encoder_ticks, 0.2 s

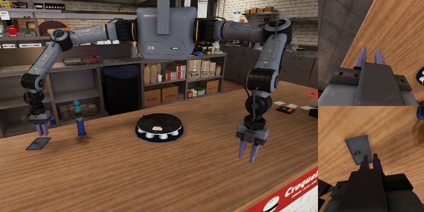R joints 79 67 -122 69 -49 10 -98, 413 -596 67, 0 0 -100, -26 97 0, 15. L joints 92 52 -121 83 -57 4 95, 522 398 147, 6 -3 -100, -46 -89 0, 28. Torso joints 494. Base. Camera 1170 194 597, -91 -18 -38, -20 98 0
2949,2809,660,2833,1492,2159,936,15,3094,2639,669,2992,1400,2098,3126,28,494,0,0,2048

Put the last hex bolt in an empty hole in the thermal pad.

2939,2804,660,2827,1503,2159,938,15,3094,2639,669,2991,1400,2099,3126,28,495,0,0,2048
